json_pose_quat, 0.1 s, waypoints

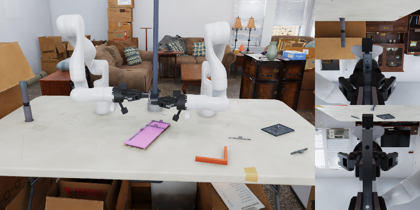R 432 -24 231, 0 100 0, -100 0 0, 10. L 432 27 198, 1 -100 -1, 100 1 0, 7. Camera 1581 91 585, -94 -4 -33, -5 100 0
{"right": {"position": [0.432, -0.024, 0.231], "rotation": [0.500, -0.499, 0.500, 0.501], "gripper": 0.010}, "left": {"position": [0.432, 0.027, 0.198], "rotation": [0.499, 0.501, 0.503, -0.497], "gripper": 0.007}}

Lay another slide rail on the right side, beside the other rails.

{"right": {"rotation": [0.495, -0.501, 0.503, 0.501], "gripper": 0.019}, "left": {"position": [0.432, 0.026, 0.198], "rotation": [0.500, 0.500, 0.502, -0.498], "gripper": 0.000}}
